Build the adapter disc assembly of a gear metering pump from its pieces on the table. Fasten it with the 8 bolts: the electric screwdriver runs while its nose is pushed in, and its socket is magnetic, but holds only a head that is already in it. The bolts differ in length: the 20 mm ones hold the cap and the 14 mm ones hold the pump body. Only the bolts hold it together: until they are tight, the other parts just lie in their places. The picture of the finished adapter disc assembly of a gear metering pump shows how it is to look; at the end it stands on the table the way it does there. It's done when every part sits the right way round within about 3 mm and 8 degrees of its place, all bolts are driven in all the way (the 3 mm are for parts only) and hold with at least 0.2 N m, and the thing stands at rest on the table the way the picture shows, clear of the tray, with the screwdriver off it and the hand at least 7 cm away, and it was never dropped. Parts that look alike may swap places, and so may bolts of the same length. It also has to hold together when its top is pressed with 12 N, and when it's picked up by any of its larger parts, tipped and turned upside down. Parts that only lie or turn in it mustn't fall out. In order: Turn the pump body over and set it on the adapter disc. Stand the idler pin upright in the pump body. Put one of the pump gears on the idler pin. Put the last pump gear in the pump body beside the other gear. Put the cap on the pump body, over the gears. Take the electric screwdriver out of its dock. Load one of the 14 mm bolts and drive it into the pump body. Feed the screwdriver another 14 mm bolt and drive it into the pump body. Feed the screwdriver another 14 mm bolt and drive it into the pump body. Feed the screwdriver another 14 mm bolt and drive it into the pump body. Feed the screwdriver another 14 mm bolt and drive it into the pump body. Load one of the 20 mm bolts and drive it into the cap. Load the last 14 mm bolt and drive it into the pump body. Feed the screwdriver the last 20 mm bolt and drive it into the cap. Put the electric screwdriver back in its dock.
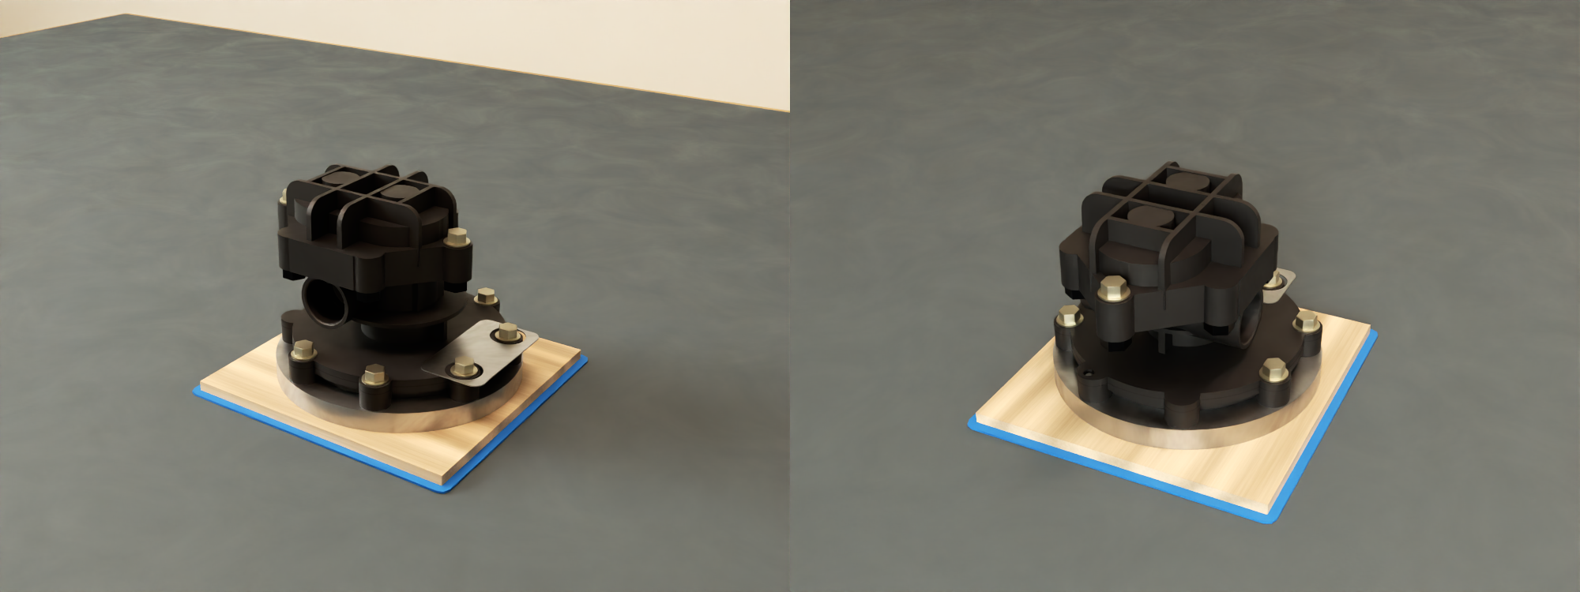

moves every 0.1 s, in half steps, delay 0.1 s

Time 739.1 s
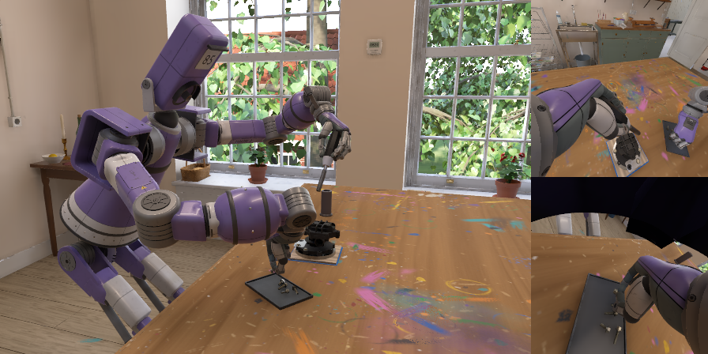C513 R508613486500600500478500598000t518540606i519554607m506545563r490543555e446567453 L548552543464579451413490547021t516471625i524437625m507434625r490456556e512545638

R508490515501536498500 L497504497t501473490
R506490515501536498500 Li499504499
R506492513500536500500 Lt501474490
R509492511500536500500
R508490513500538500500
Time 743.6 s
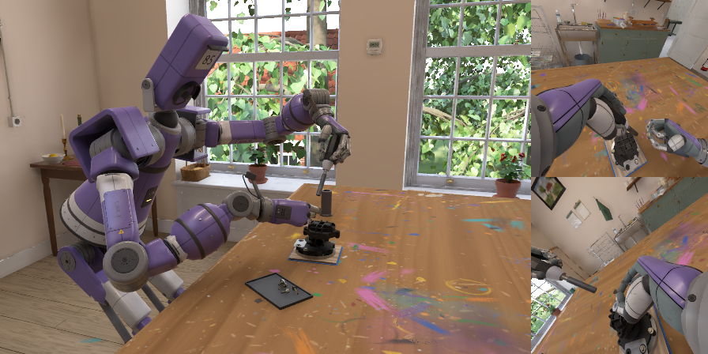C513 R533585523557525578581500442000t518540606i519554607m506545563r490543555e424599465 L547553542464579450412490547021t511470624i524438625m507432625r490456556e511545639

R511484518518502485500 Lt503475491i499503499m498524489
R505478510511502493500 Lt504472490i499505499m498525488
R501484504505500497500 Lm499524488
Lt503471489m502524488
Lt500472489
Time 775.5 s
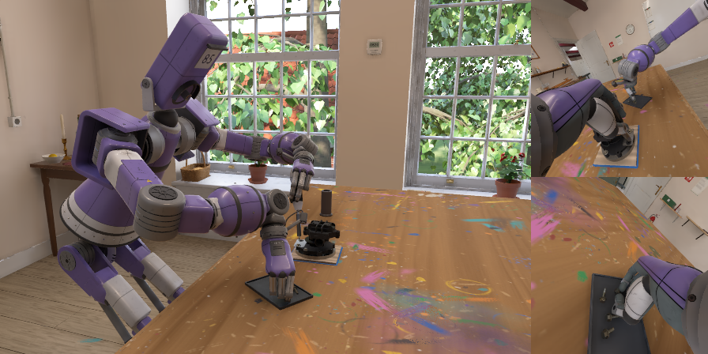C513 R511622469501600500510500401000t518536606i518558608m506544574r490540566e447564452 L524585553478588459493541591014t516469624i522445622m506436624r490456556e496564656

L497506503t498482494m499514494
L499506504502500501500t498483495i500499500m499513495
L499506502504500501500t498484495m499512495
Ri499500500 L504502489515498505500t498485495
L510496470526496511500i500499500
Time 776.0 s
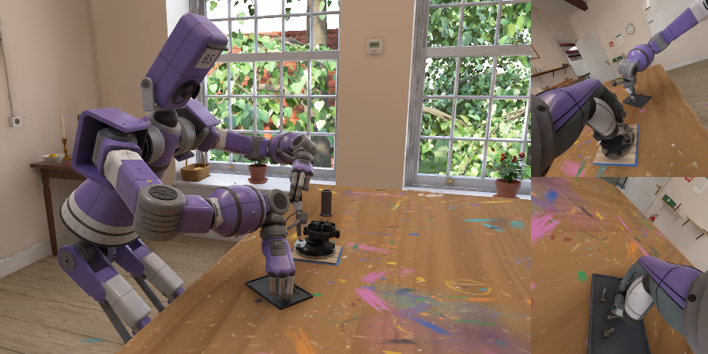C513 R511622469501600500510500401000t518536606i518558608m506544574r490540566e447564452 L523586554478588459493541591014t516469624i522445623m506436624r490456556e495564656

L514496456534494513500t498484495i500501500m499515494e555484440
Ri500499500 L515498454535494514500t498482494m499516494
L514500458534494511500t498480493i500502499m500516493
L512504462529494507500t498481493
L509508473522496505500t498482494m500516494
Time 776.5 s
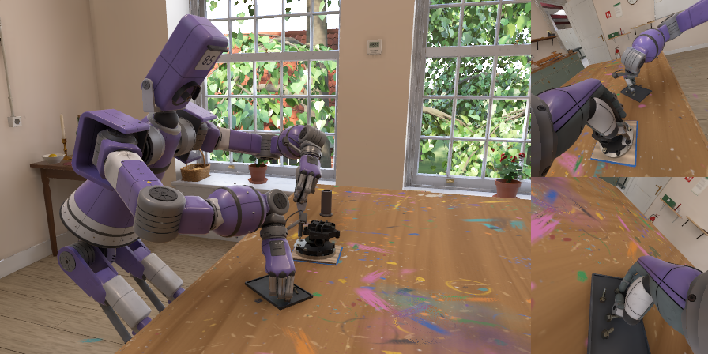C513 R511622469501600500510500401000t518536606i518558608m506544574r490540566e447564452 L526584545470594482486515598013t516468624i522446622m506436624r490456555e508560641

L503510484511498504500t497481493i500499500m499516493
Lt497480493m498517493
Lt498480493i500501500m498516494
L498510499502500501500t498479493
Ri500501500 Lt498479492i500502500m500517493
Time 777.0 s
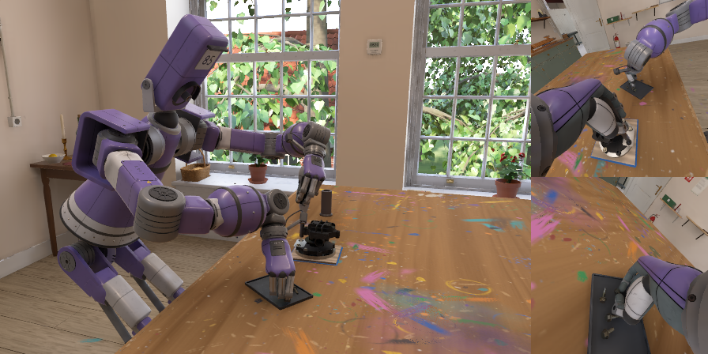C513 R511622469501600500510500401000t518536606i518558608m506544574r490540566e447564452 L527584541468594490484505599012t516468624i522446622m505436623r490456556e511559635

Lt496480492i499500500
Lt494481493i500499500m501515494
Lt493482493m501514494
Lt493482494m500515494
Lt494482494m500514494
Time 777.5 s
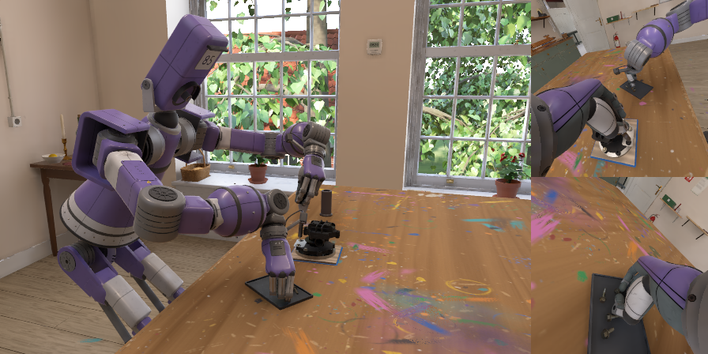C513 R511622469501600500510500401000t518536606i518559608m506544574r490540566e447564452 L527584541468594490484505599012t518468624i522446622m506437623r490456556e511559635

Li500501500
hold
hold
Lt494482494m499514495
Lt493483494i500499500m499513495
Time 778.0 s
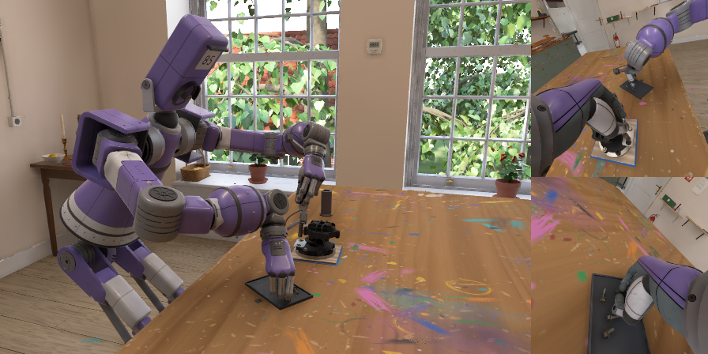C513 R511622469501600500510500401000t518536606i518559608m506544574r490540566e447564452 L527584541468594490484504599012t517468624i523446622m506437623r490456556e511558635

Lt493484494
hold
Lt493483494
Lt494481493i500501500m500514494
Lt494479493i499502500m500515494
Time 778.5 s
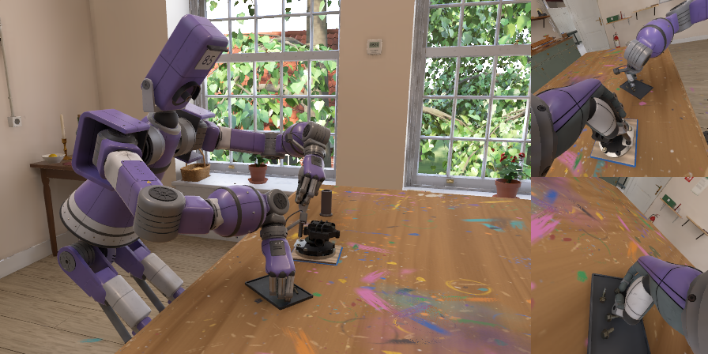C513 R511622469501600500510500401000t518536606i518559608m506544574r490540566e447564452 L527584541467594490484504599013t517468624i523445622m506437624r490456556e511558635

hold
Lt494480493
Lt493481493i500499500m499514494
L499504502t492483493i501498500m499512495
L499496502t492484494
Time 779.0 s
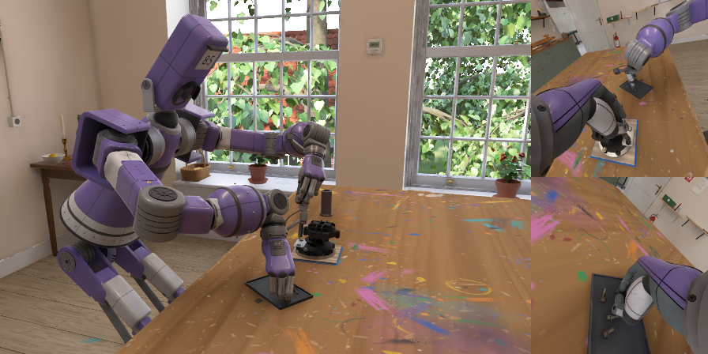C513 R511622469501600500510500401000t518536606i518559608m506544574r490540566e447564452 L527584541467594490484504599012t517468624i522446622m507437624r490456556e511558635

L498492508494500498500t494485494
Ri500499500 L496496518485502493500t495482494i500501500m499514495
L493498527478504491500t497480493i499502500m499515494
L489500534471506491500t498479493
L486502535471506491500t499480493
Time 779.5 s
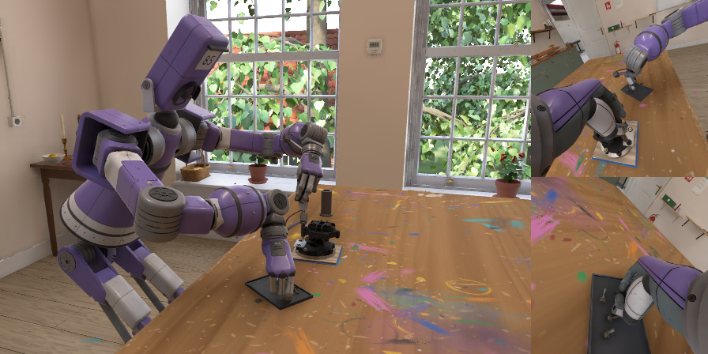C513 R512622469501600500510500401000t518536606i519558608m506544574r490540566e447564452 L526583544471594482486514598013t513469624i522445622m506436624r490456556e508560641

L488502536472506489500t499482494m499514494
L490500530474504489500t499483495i501499500m499513494
L494498523481504494500t499484495i501498500
L495496515489502496500t499485496m500512495
Li500498501
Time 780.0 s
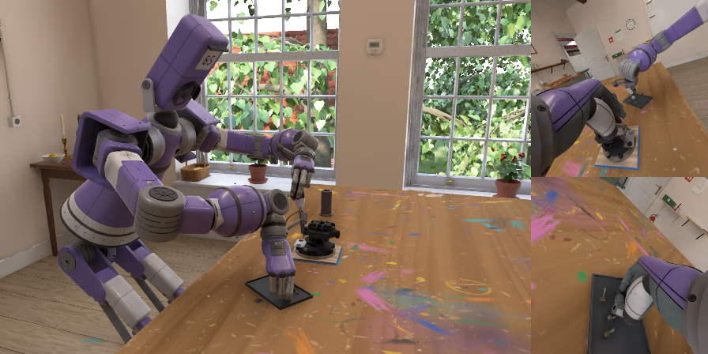C513 R512622469501600500510500401000t518536606i519558608m506544574r490540566e447564452 L524583552478589461492538592013t513469624i522446622m505437624r490456556e498563655

Ri500501500 L499500502
Lt500485495
Lt500486496
Lt500488496i500499500m500510496
hold
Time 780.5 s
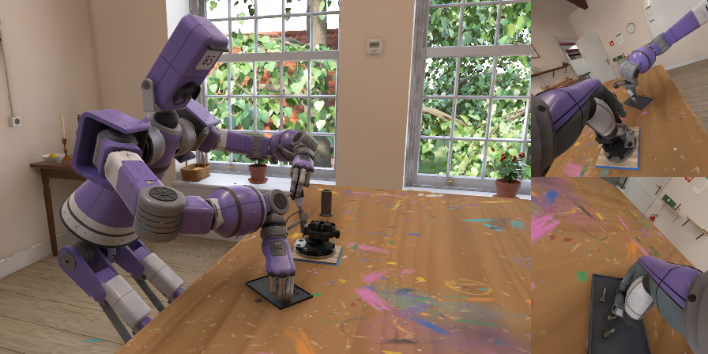C513 R512622469501600500510500401000t518536606i519558607m506544574r490540566e447564452 L524583553478589459493540591014t513469624i522444623m506436624r490456556e497563656

hold
L500498500t500486496m500511496
Lt500483495i500502500m500513495
Ri499500501 Lt500482494i500503499
Lm499513494
Lt500484495i500500499
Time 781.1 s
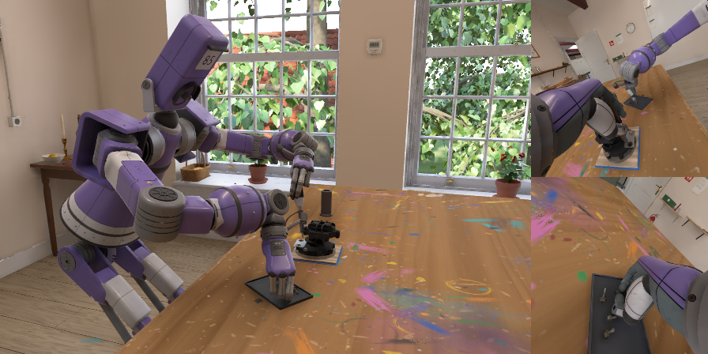C513 R512622469501600500510500401000t518536606i518558608m506544574r490540566e447564452 L524583553478589459493540591014t514469624i523445623m507437624r490456556e497563656

Lt500485496m499512495
Li500498501
Lt500484495i500500501
Lt500483494
Lt500484495
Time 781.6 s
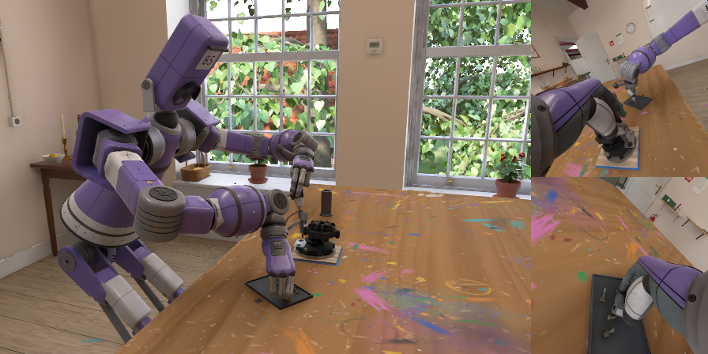C513 R512622469501600500510500401000t518536606i518558608m506544574r490540566e447564452 L524583553478589459493540591014t514469624i523444623m506437624r490456556e497563656

Lt500486496i500499500m499510496
Lt500488496i500498500
Lm500509496
Lt499489497
Lt499487496m500511495
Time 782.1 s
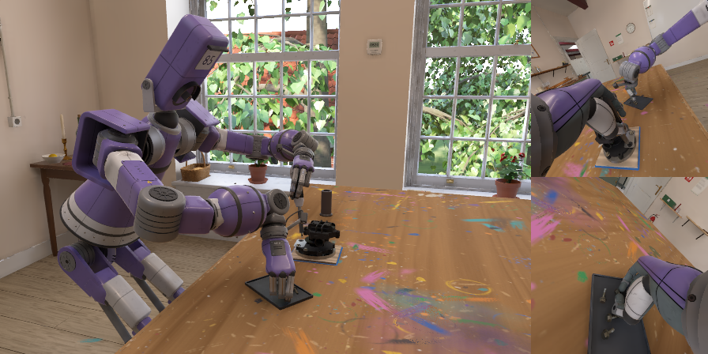C513 R512622469501600500510500401000t518536606i518558608m506544574r490540566e447564452 L524583553478589459493540591015t515469624i522443623m506437624r490456556e497563656

Lt499484495i500502500m499512495
Lt499483494i500502499
Lt499482494i500503499m500513494
Lt499483495m500513495
hold
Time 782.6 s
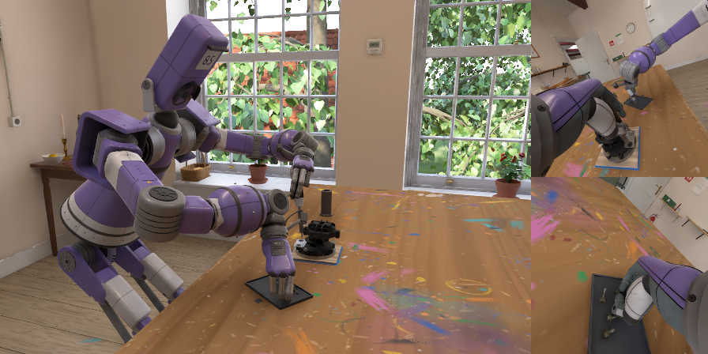C513 R512622469501600500510500401000t518536606i518558608m506544574r490540566e447564452 L524583553478589459493540591013t515469624i523445622m506437624r490456556e497563656

hold
Lt499484495i500499501
Lt498486496i500498501m500511496
Lt498487496i500498501m500510496
Lt498489497i500498501m500509496
Lt498490498i500498501m500508497
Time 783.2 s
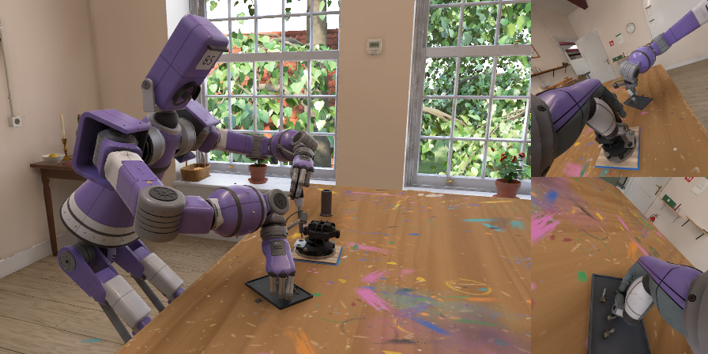C513 R512622469501600500510500401000t518536606i518558608m506544574r490540566e447564452 L524583553478589459493540591014t515469625i523444623m506437625r490456556e497563656

Lt499491497i500498500m500507497
Lt499492498i501498501m500506498
L501504498497502501500t499493498i501497500m500505498
L501510496497504503500t499492498i500499501m500506498r500501501
L501512496499504504500
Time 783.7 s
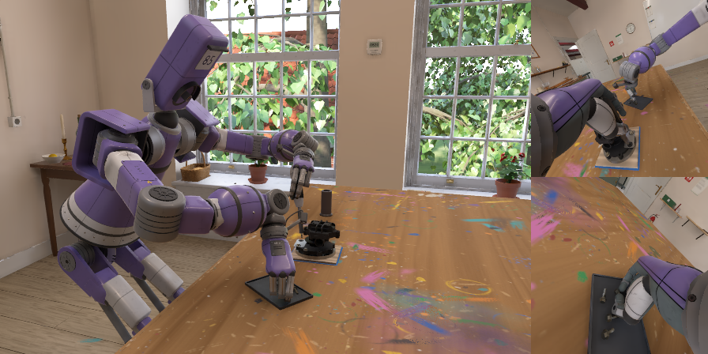C513 R512622469501600500510500401000t518536606i518558608m506544574r490540566e447564452 L524583553478588459493541591016t515470625i523441624m506437625r490456556e497564655

Ri500500499 L501508498499502502500t499490497i500501500m500507497e501498498
L500508500t499491497
L499508502t499492498m500506498
Ri500500501 L499508502t499491498m500507498
Ri500500501 Lt499487496i500502499m499509496
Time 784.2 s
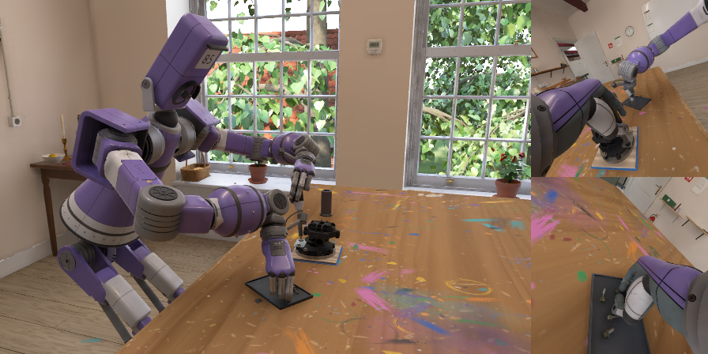C513 R511622469500600500510500401000t518536606i518558607m506544574r490540566e447564452 L524585552475588458494541591016t515470624i523441624m506437625r490457556e497564655

L499506502t499485496i499503499m499510496
L497506503t499486496r500499499
L497506503t499486496m500511496
L500504500504500501500m500511496
L504500487515498507500m500510497
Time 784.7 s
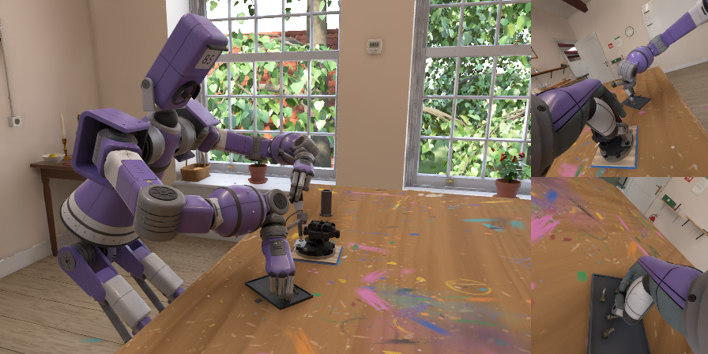C513 R511622469501600500510500401000t518536606i518558608m506544574r490540566e447564452 L523586553476587458494542591013t515469624i522444623m506437624r490457556e496564656

L508496469528496511500t499488497
L514494456534494513500i500499500
L516496452534492513500t500489497m499510496
L514500458532492511500t500490497m499509497
L510504463527494509500i501499500m499508497
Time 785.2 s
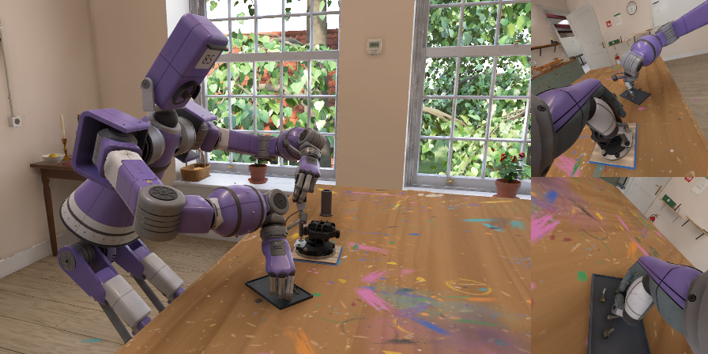C513 R511622469501600500510500401000t518536606i518558608m506544574r490540566e447564452 L526584546469592476487520597013t516469624i522444623m507437625r490456555e506562644

L506508475519496506500t497490497m499509497
L502508486t497488496
Ri499501500 L502500494504500501500t498487496i500501500m500510496
hold
L500500500
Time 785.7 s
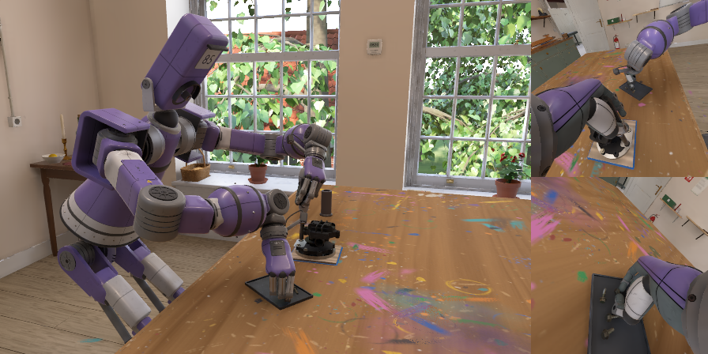C513 R511622469501600500510500401000t518536606i518558608m506544574r490540566e447564452 L527585541465593489484505599014t516469624i523443623m506438625r490456555e511559634

hold
Lt498488497
Li500499500
Lt497489497m500509496
Lm500508497
Ri500500501 Lt498490497
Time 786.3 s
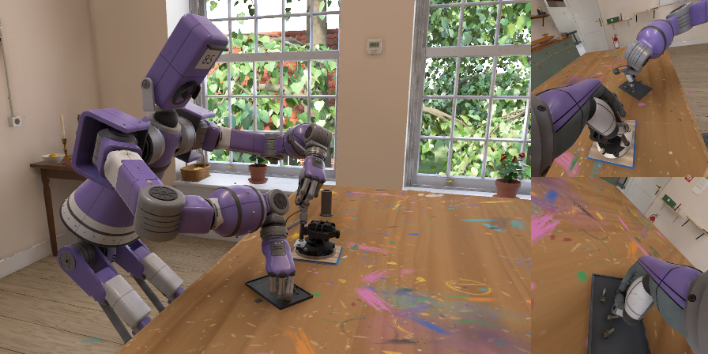C513 R511622469501600500510500401000t518536606i518558608m506544574r490540566e447564452 L527585541464593490484505599014t516469625i523443623m506438625r490456555e511559634

Li500499501
hold
Lt498491498
hold
Lt498492498i500499500m499507497
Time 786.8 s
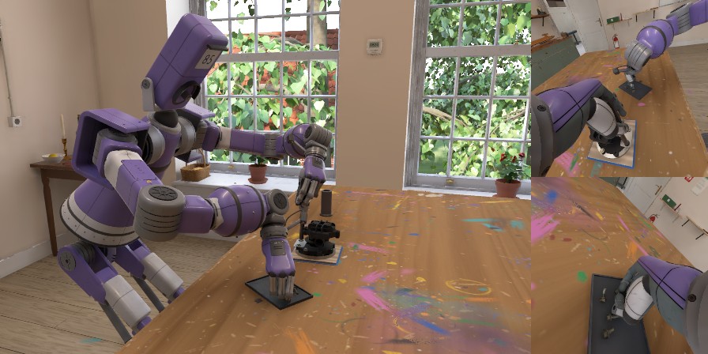C513 R511622469501600500510500401000t518536606i518558608m506544574r490540566e447564452 L527585541464593490484505599015t516470625i523442624m507438625r490456555e511559634

Lt498492498m499506498
Lt498493498m499505498r500501501
Ri499500500 Li500499500m500505498
Lm500506498
hold
Lt498490498i500501500m500508497
L500506500t498490497
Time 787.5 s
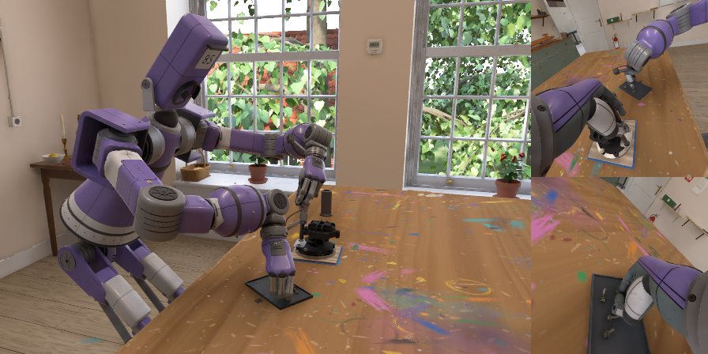C513 R511622469501600500510500401000t518536606i518558608m506544574r490540566e447564452 L527584541464593490484505599016t516470625i523440624m506438625r490457556e511559634

L500512500
L500514500t498491498m500506498r500499499
L500512500t498492498m499507497
Lt498491498
L500510500t497492498m500506498
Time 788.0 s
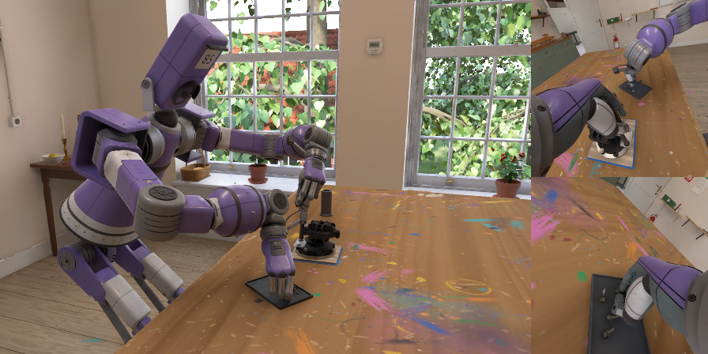C513 R511622469501600500510500401000t518536606i518558608m506544574r490540566e447564452 L527586541465593489484505599015t516469625i523442624m506438625r490456556e511560634

L502510501500500500500m500506498
hold
Li500499500e497518497
Lt495497498m500504498
R502502501 Lt495498499i500498500m500503499r500501501
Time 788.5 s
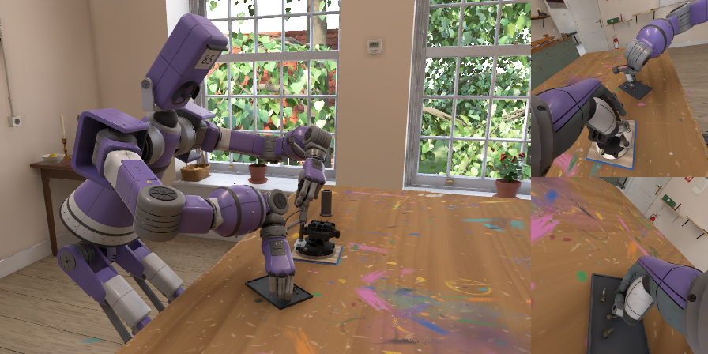C513 R511622469501600500510500401000t518536606i518558608m506544574r490540566e447564452 L527586540464593489484505599012t518466624i523441624m506439624r490456555e511561634

Lm500504498r500501502
R500504500 Lt494495499i500501500m500506498
Rt500499500i500499500 Lt498488496i500504499
Rt500501499i501497499m500500499 Lr500500499
Rt500504498i501495498m500500497r500500497 L501508503t497490497
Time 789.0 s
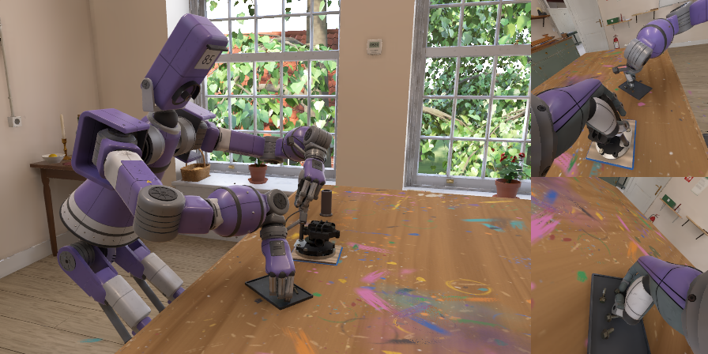C513 R511622469501600500510500401000t518536606i518558608m506544574r490540566e447564452 L527586540464593489484505599009t519465624i523442624m507439624r490457557e511562634

Rt500506497i501494497m500500497 Lt495495498i500499500
R502502501m500500497r500500497 Lt495496499m499505499
Rm500500497r500500497 L504508501
R502502501m500500497
R500504500m500500497r500500497 Lt495496499i500500501
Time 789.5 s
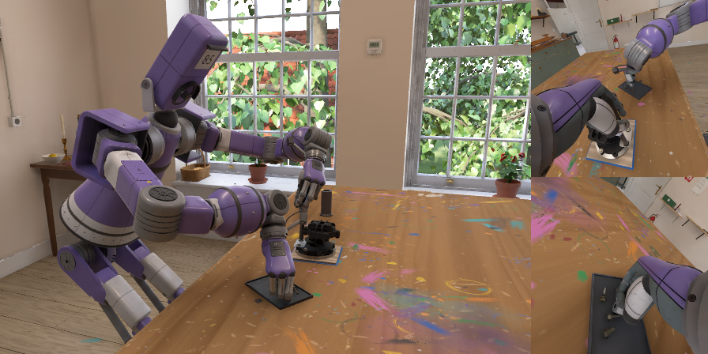C513 R511623469501600500510500401000t518539604i519554606m506544570r490540561e447564452 L527586540464593489484506599009t520464623i523442624m506439625r490457556e511562634

Ri501496499m500500497r500501497 Lt494497499i500499501m500504499
Rm500500497 Lt494498499m500503499
Rt500503500m500500497r500501498 Lt494499499i500498500
R502504501t500504499m500500497r500501498 L503508503t494500500m500502499r500500502
Rm500501498 Lr500501503
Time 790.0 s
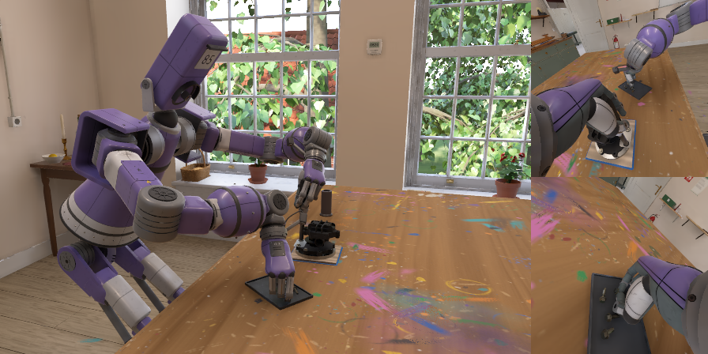C513 R511623469501600500510500401000t518539605i520554606m506544565r490541558e447564452 L527586540464593489484506599011t519465623i523441624m506439625r490457556e511562634

Rt501504499i500496498m500501498r500501499 Lt495497499i500501500m500504499
Rr500501499 L502508501t495494499i500502500r500500499
R500502500 Lt495495499
R500502500 Lt495496499r500499498
L503508503t495498499i500499500
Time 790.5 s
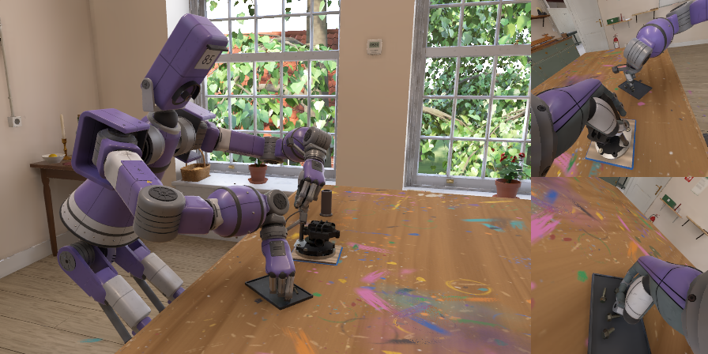C513 R511623469501600500510500401000t518539605i519554607m506545563r490543556e447564452 L527587540464593489484505599010t519465624i523442624m507439625r490458557e511562634

Lt495500499m500503499r500500501
Lt495500500i500498501r500501503
L504508501t495501500m499502499
Re467634548 Lt495499500m499503499r500501503
Lt495500500
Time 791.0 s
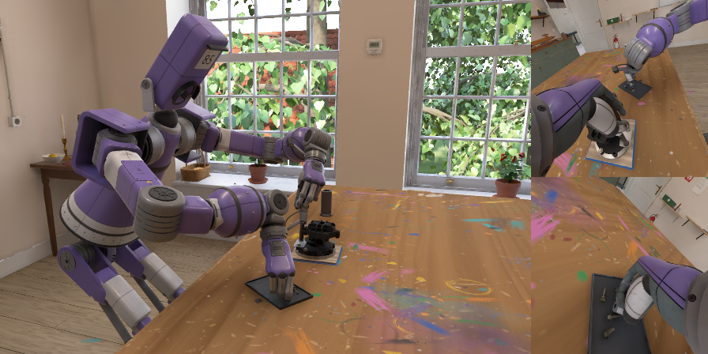C513 R512622469501600500511500401000t518540605i519554607m506545563r490543556e447564452 L527587540465593489484506599012t519466624i523440625m506439625r490458559e511563634

Ri501495497 L503508503m500502500r500501502
Lr500501502
Rt500504499 Lt495500500i500499500
L503508503r500500502
Lr500500502
